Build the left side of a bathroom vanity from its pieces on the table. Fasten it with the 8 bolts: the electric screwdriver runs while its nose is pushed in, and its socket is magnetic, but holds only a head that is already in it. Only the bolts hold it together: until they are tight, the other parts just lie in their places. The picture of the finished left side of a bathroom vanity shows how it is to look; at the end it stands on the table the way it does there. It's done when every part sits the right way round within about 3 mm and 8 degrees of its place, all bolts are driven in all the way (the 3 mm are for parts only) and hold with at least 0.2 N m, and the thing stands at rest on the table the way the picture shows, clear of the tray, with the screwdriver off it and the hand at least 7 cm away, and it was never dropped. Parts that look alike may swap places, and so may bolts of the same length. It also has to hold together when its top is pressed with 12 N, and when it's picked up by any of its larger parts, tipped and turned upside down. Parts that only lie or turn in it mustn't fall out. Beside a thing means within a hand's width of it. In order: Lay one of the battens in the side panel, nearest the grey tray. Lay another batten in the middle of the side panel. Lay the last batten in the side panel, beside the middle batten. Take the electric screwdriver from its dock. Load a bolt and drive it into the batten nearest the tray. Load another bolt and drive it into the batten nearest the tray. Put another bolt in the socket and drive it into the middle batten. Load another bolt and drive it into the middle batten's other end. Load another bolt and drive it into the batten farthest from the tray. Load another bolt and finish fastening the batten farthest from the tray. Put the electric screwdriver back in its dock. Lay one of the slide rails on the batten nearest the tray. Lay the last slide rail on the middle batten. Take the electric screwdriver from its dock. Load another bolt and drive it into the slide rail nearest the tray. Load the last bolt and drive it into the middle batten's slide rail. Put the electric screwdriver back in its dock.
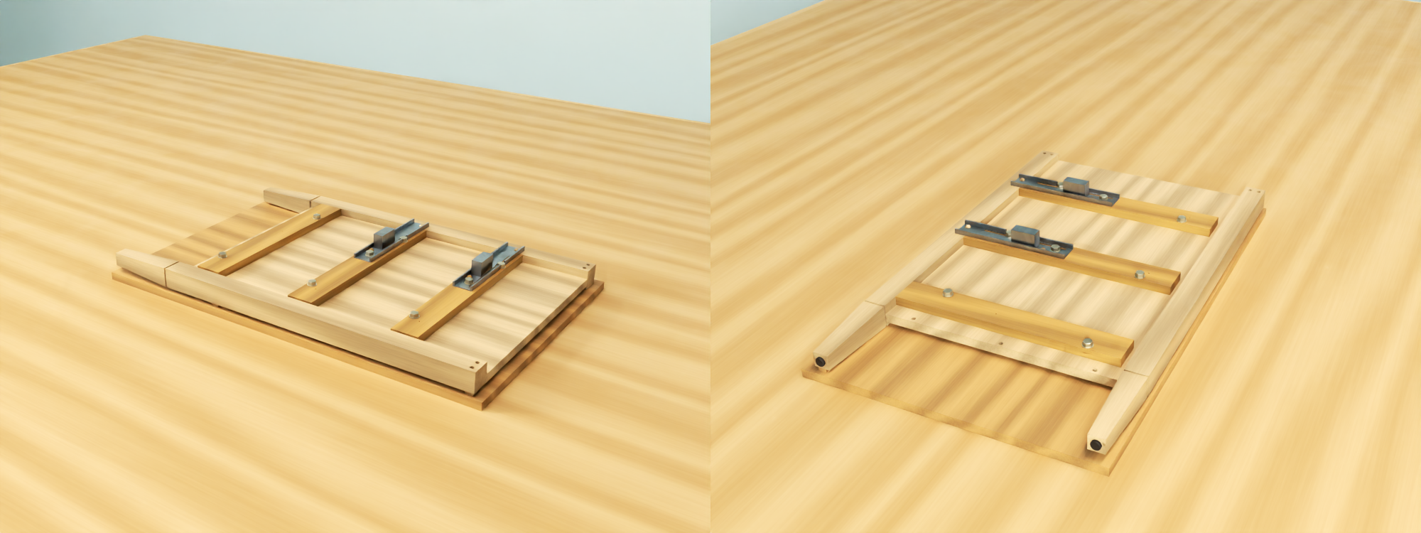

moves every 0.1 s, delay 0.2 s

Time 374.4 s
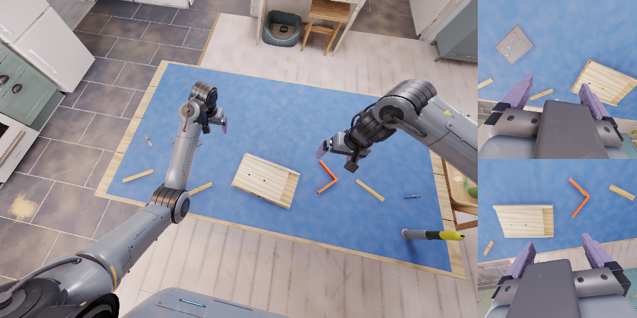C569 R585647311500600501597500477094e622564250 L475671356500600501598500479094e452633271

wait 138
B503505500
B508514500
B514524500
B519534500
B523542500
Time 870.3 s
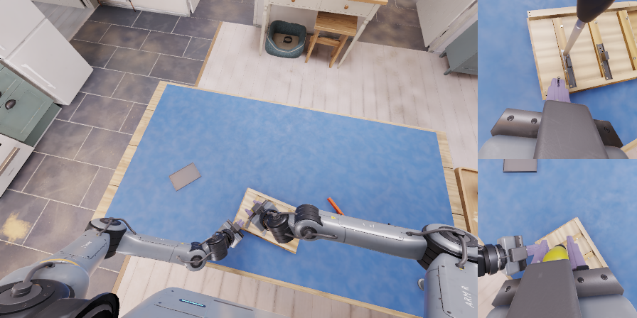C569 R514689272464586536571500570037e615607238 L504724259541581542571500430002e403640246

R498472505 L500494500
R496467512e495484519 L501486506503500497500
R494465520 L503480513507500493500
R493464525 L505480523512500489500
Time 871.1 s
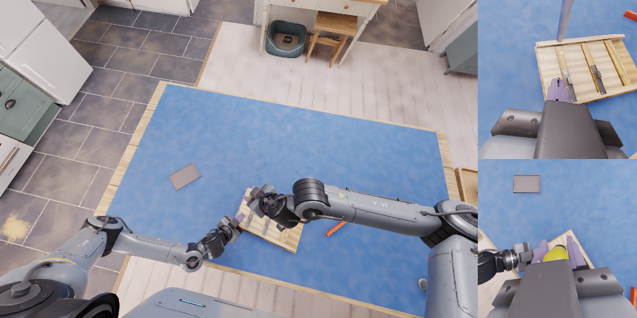C569 R511665283465586536571500570037e611595252 L506714268553565554571500430002e401638247

R495481512 L509481536521500479500
R497490507500500500500 L509480530518500482500
L506480522513500487500
L503483513508499492500
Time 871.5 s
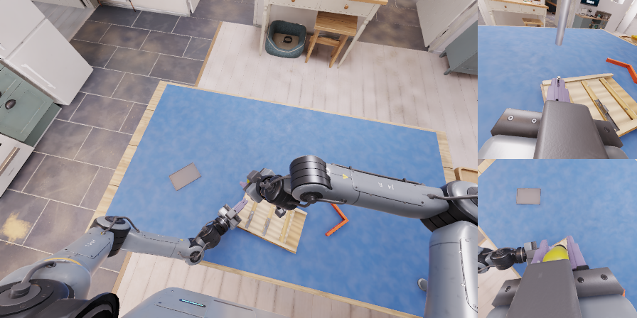C569 R508653292465586536571499570037e607587259 L510705284568525569571500430002e407641247

L501488505
L500494500
hold
R500499500
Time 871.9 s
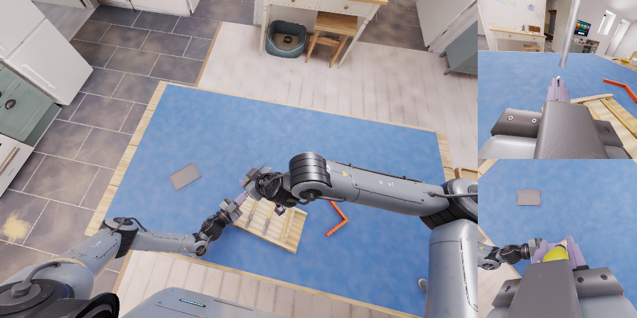C569 R508652292465586536571500570037e606587259 L512698290570506571571500430002e411642246

hold
L500500500
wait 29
L501497500
L502493501
L502491501
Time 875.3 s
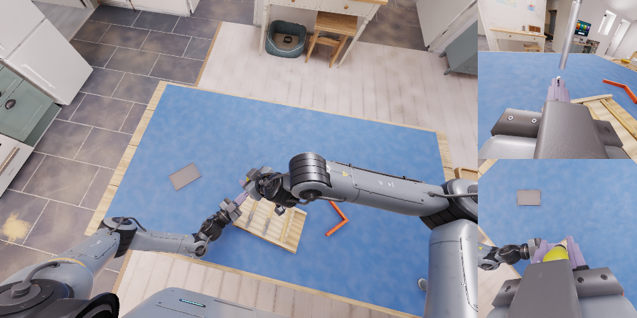C569 R508652292465586536571500570037e606587259 L511697290570507571572500430002e410642247

L501491501e497497507
L500492500
L499493500
L500494499
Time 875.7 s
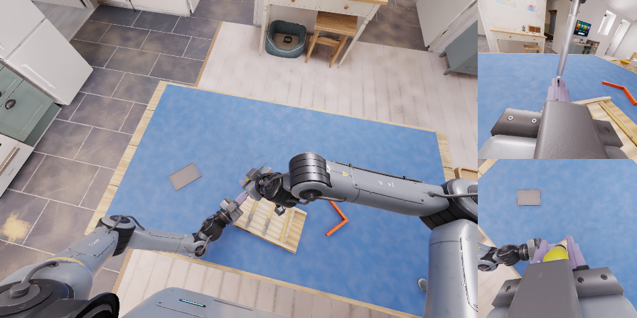C569 R508652292465586536571500570037e606587259 L512694290570507571572500430002e409641248

L501494500
L500494501501500499500
R500501500500500500500 L500494501
L500495501
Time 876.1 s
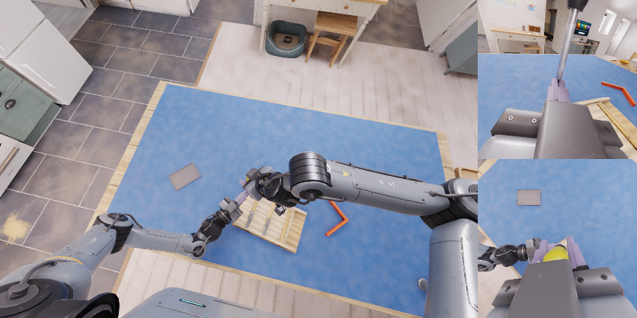C569 R508652292465586536571500570037e606586259 L512692290570508571572500430002e407640249

L501496500
hold
L500498500
L500501501
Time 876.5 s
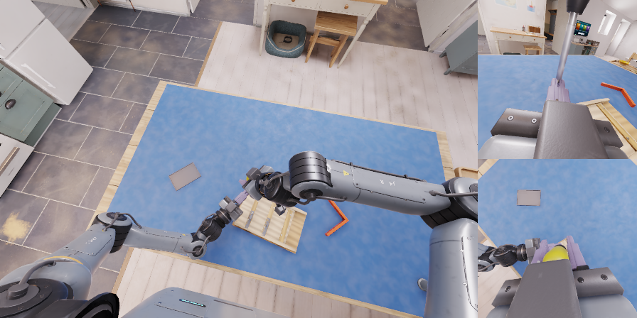C569 R508651293465586536571499570037e606586260 L512691290570507571572500430002e407640250

L500504500
L500503500
hold
hold
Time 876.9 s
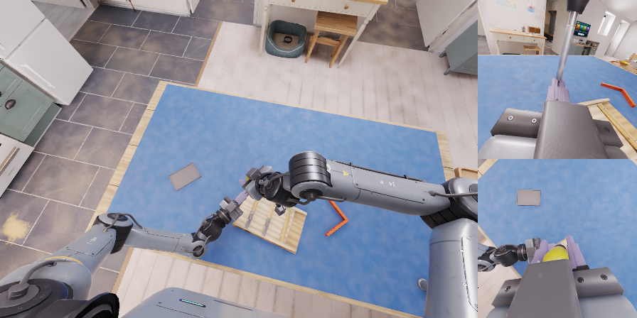C569 R508651293465586536571499570037e606586259 L512691290570506571572500430002e408640249

hold
hold
L500500500
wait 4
L500500500500500500515
L500500500500500500512
hold
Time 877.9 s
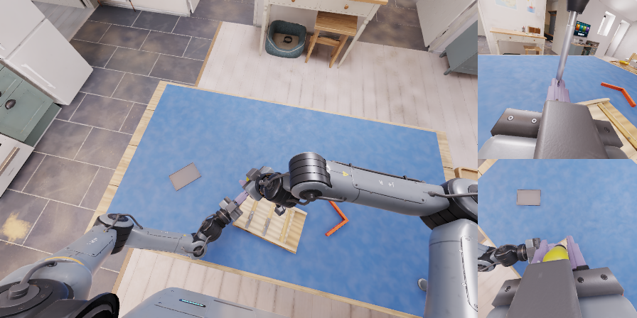C569 R508652292465586536571499570037e606586259 L512692290570506571572500430002e408640249

hold
hold
hold
L499501499
